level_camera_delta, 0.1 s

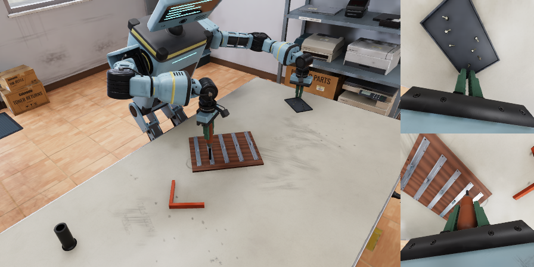R -2 702 962, 0 100 1, -47 1 -88, 30. L 524 824 1470, 0 100 0, -84 0 55, 8. Base. Camera 851, -3 59 81, 100 5 0

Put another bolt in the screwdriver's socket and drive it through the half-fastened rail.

R500506500500500501470 L499502498500502500501
